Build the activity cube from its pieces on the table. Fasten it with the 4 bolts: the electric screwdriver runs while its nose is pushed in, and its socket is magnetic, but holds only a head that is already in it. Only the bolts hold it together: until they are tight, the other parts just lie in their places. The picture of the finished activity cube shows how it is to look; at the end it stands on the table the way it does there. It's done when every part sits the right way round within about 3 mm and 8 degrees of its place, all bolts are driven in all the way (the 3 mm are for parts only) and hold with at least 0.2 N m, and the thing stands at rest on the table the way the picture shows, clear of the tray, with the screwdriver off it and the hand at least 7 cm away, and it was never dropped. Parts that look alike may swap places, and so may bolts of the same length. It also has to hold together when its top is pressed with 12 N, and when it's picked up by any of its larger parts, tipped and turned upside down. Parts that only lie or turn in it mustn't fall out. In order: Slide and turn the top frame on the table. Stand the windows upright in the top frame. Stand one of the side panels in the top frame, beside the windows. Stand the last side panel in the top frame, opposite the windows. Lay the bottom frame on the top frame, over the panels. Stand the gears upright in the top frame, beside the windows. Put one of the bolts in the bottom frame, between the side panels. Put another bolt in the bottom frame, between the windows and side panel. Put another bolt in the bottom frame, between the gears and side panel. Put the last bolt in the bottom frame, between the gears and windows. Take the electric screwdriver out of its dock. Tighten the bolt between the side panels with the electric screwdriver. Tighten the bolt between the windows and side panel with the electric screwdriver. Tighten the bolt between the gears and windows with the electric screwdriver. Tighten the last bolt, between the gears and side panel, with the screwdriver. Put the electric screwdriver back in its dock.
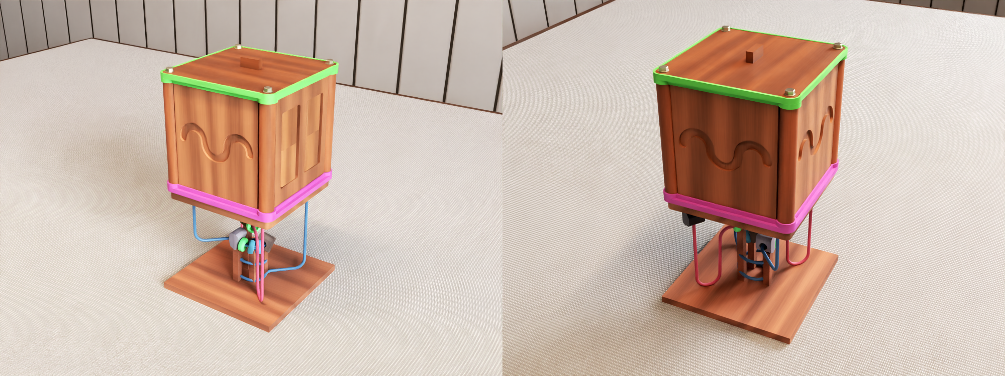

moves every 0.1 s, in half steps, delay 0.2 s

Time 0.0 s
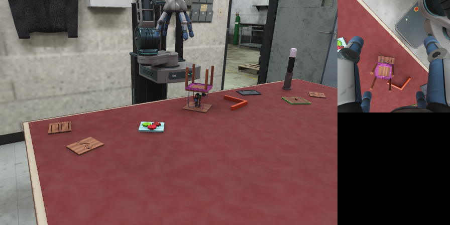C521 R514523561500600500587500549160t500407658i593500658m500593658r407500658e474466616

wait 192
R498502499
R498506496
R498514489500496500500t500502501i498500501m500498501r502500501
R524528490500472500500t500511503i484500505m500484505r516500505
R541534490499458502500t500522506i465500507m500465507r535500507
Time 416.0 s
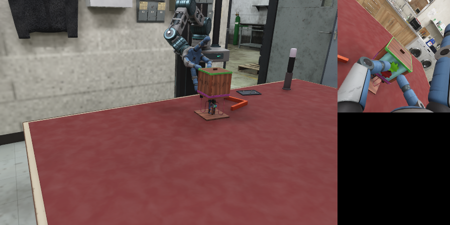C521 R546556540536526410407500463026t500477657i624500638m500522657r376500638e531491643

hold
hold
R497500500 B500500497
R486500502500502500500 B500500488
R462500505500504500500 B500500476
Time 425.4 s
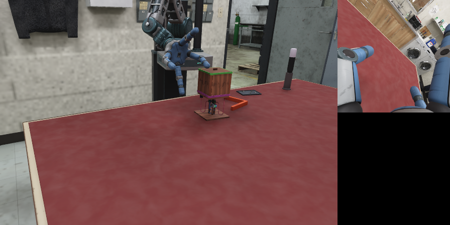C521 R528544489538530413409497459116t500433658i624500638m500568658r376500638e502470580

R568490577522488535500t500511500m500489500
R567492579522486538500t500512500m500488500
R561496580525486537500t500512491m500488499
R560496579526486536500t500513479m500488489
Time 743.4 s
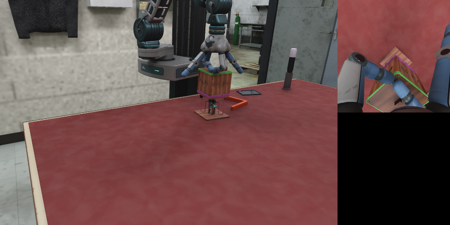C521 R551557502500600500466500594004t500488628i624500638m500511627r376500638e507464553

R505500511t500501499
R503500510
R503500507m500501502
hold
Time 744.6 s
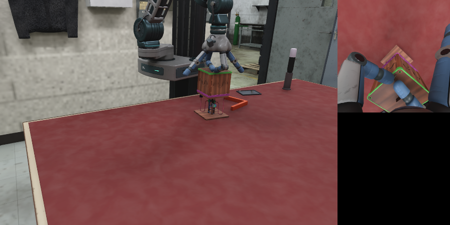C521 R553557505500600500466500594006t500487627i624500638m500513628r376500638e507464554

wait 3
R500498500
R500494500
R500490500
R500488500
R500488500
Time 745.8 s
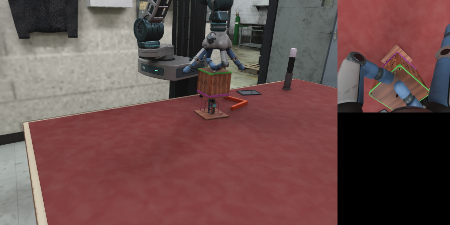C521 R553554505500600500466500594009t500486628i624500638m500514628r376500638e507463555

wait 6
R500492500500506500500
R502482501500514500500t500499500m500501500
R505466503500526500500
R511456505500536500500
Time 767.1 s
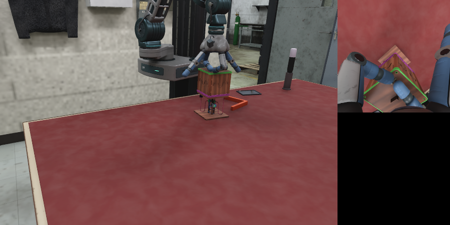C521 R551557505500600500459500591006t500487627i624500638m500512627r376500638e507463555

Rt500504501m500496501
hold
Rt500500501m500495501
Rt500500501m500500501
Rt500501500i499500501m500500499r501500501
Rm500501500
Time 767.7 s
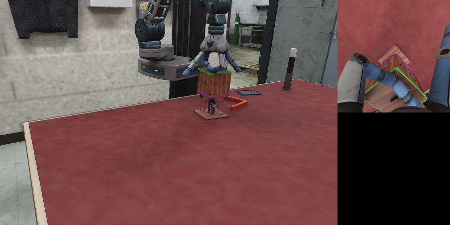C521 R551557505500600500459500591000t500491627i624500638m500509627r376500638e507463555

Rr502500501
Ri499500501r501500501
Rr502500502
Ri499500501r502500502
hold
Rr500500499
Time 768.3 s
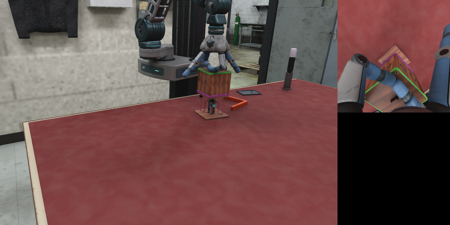C521 R551557505500600500459500591000t500491627i623500639m500509627r378500640e507463555

Rt500501500m500498499r499500499
Rt500502499i496500503m500497498r504500503
Ri493500506r507500505
Ri493500505r507500505
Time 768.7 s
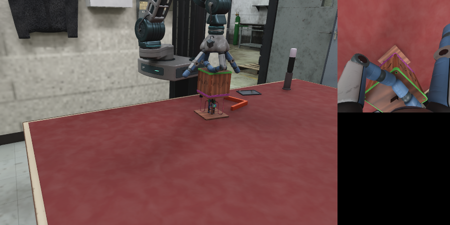C521 R551558505500600500459500591000t500492627i622500640m500508627r379500641e507463555

Ri493500505m500498499r507500505
Rt500501499i493500505r507500505
R500496500i493500505r507500505
R500492500i493500505m500498498r507500504
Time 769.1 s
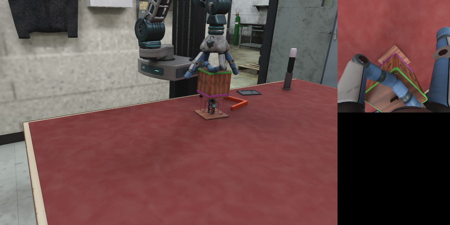C521 R551558506500600500459500591000t500493626i613500647m500507626r387500647e507463555

R500488500i493500504r507500504
R500484500t500501500i497500501m500499499r506500504
R500480500i500500499r503500502
R500478500i499500500r499500500
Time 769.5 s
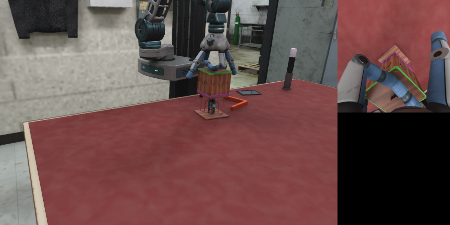C521 R551556506500600500459500591000t500493626i606500652m500506626r395500652e507462555

R500480500i499500500m500498499r498500499
R500484500i500500501
R500490500i501500500r499500499
hold
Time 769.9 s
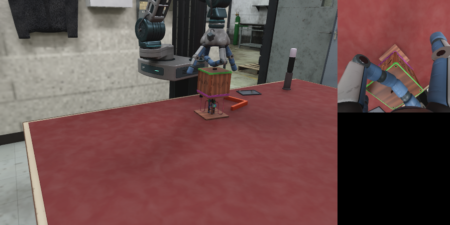C521 R551552505500600500459500591000t500494626i604500652m500506626r396500653e506461556

hold
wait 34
R500498503
R501496508
R505498518500502500500
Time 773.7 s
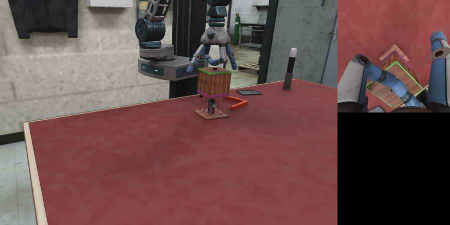C521 R551551505500600500459500591000t500493626i605500652m500506626r395500652e506461557

R508500530500504500500
R511504537500504500500
R510508539500504500500
R507510532500504500500
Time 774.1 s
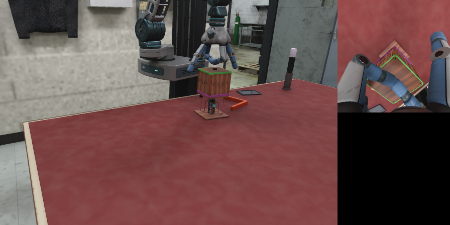C521 R552550509500600500461500592000t500493626i605500652m500506626r395500652e505460559

R506510523500504500500
R504506512
hold
hold
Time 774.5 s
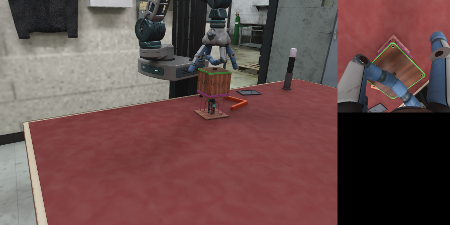C521 R554553516500600500464500593000t500493626i605500652m500506626r395500652e505459562

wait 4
R499502502
R499504502
R500506500
R500508500
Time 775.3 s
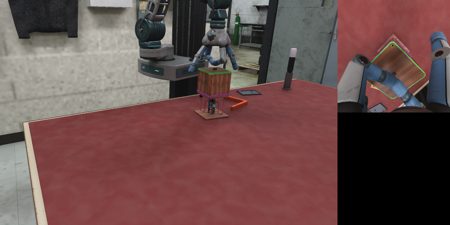C521 R554553516500600500463500593000t500493626i605500652m500506626r395500652e505459562

R500510500
R499508502
R499506502
hold
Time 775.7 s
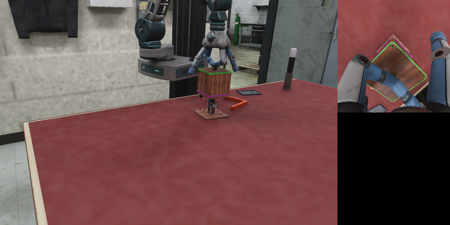C521 R554555516500600500463500593000t500493626i605500652m500506626r395500652e506459561

hold
R500500500
hold
hold
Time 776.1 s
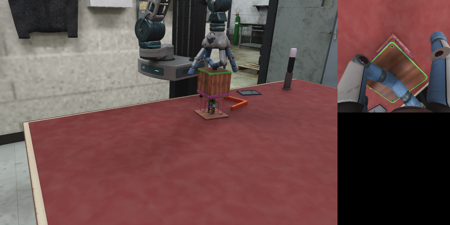C521 R554555517500600500463500593000t500493626i605500652m500506626r395500652e506459561

hold
Rm500499500
Rt500499500m500501500
Rt500496500m500504500
Rt500494500m500506500
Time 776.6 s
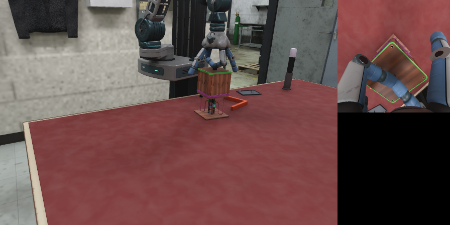C521 R554555517500600500463500593000t500493626i605500652m500506626r395500652e506459561

Rt500493501i509500494m500507501r491500494
Ri514500490r487500491
Ri514500490m500503501r487500491
Ri511500492r491500493
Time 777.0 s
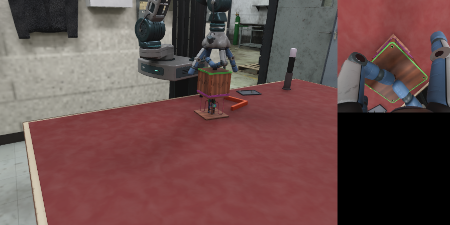C521 R554555517500600500463500593005t500487627i607500651m500511626r394500651e506459561

R502500501499500502500i507500494m500501500r493500495
R503502502499500504500r495500496
R508502503497500508500r496500497
R510502502496500509500
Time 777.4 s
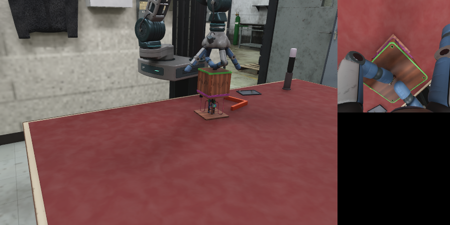C521 R554555517500600499464500593010t500485627i622500640m500514627r380500641e506459561

R509504504496500509500
R505506503
R502506501498498503500
hold
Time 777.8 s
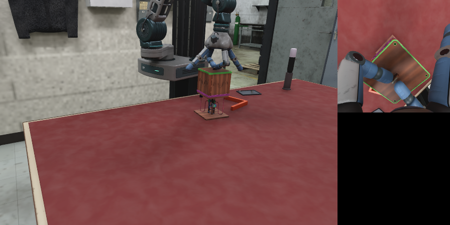C521 R555556517493600497464500593010t500485627i623500639m500515627r376500638e510460561

R500502500500500500500
hold
hold
hold
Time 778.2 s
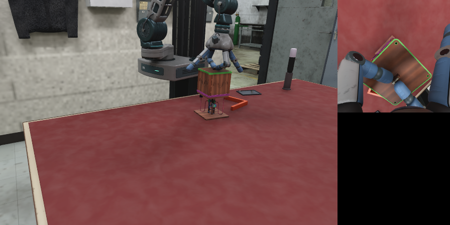C521 R556557517492600497463500593010t500485627i623500639m500515627r376500638e511460561

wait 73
R499498502497500500500
R500498503494500501500
R502498501494500501500
hold
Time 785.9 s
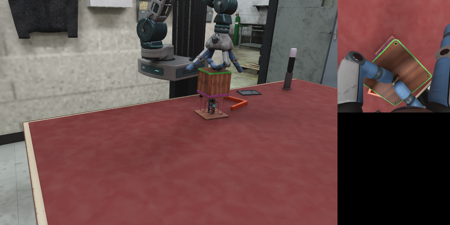C521 R556557517492600496463501593010t500485627i623500639m500515627r376500638e511460562

hold
hold
hold
hold
hold
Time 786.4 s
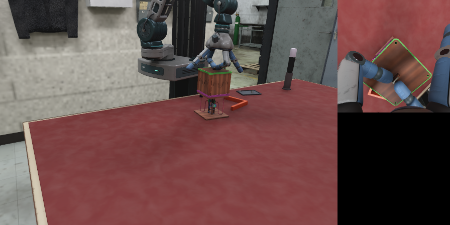C521 R556557517492599494463503593010t500485627i623500639m500515627r376500638e511460562

hold
R499500502501500498500m500499500
R497500500503500495500t500501499i498500502m500498499r502500502
R498500499502500494500i496500503r504500504
Ri495500504r505500504
Rt500501500i495500504r504500504
Ri493500505r504500503
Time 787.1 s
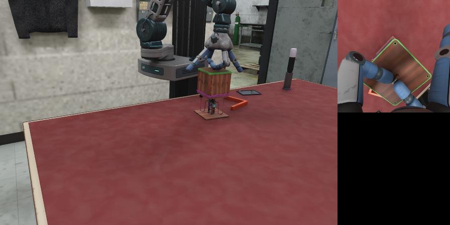C521 R556557517494600495463503593008t500486627i622500640m500513627r378500640e510460562

Ri494500505r505500503
Ri495500504m500499500r503500502
Rr505500503
Rt500501500
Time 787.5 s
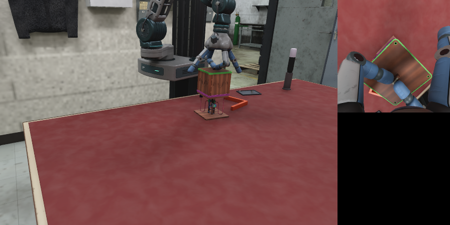C521 R556557517495600495463503593007t500487627i615500646m500513626r384500645e509460562

hold
hold
Rm500499500
hold
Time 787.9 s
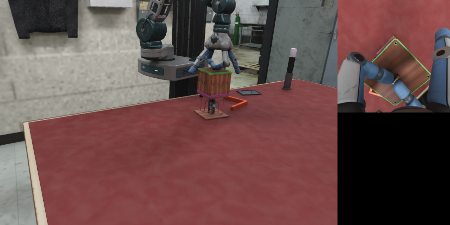C521 R556557517495600495463503593006t500487627i612500648m500512627r388500647e509460562

Rm500499499
Rt500501500
hold
hold
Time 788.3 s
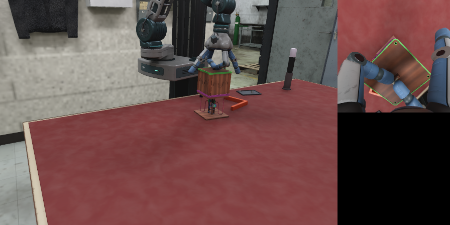C521 R556557517495600495463503593005t500487627i612500648m500512627r388500647e509460562

Rm500499500
hold
hold
hold
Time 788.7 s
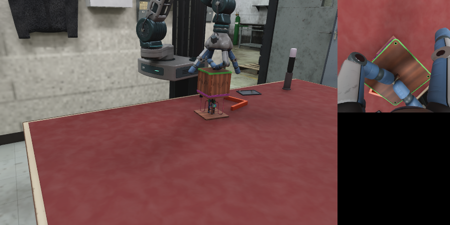C521 R556557517495600495463503593005t500488627i612500648m500512626r388500647e509460562

hold
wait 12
Rm500498499
hold
hold
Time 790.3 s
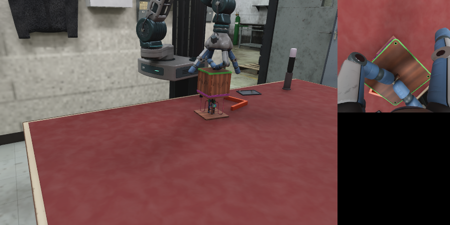C521 R556557517495600495463503593005t500488627i612500648m500511627r388500647e509460562

hold
Rt500501499
hold
hold
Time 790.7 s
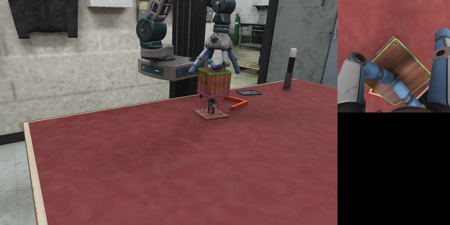C521 R556557517495600495463503593004t500488627i612500648m500511626r388500647e509460562

Rt500501500
hold
hold
hold
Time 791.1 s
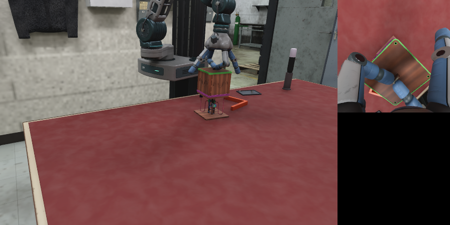C521 R556557517495600495463503593004t500488627i612500648m500511626r388500647e509460562

hold
Ri500500499
Ri501500499r499500500
hold
Rr498500499
Ri501500499m500499500
Ri501500499
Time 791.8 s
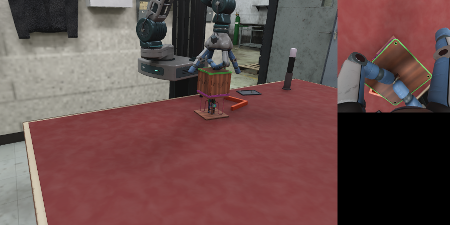C521 R556557517495600495463503593004t500488627i613500647m500511626r387500647e509460562

Rr499500499
Ri501500499r499500499
Ri502500499r498500499
Rr498500498
Ri503500498r497500498
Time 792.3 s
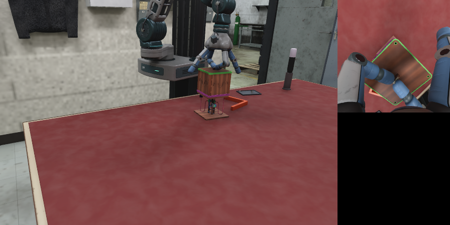C521 R556557517495600495463503593004t500488627i614500646m500511627r386500646e509460562

Rm500500499r497500498
Ri503500498r497500498
Rr498500498
Rm500499499r497500498
Rm500498499r499500499
Rr501500500
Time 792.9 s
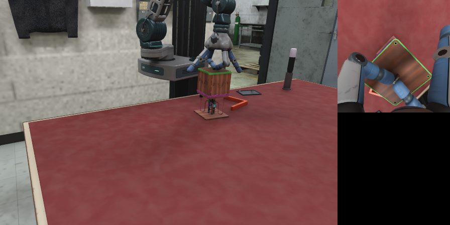C521 R556557517495600495463503593004t500488627i619500643m500511627r381500643e509460562

Ri499500501r502500502
Rr505500504
Rr506500505
Rm500499500r503500502
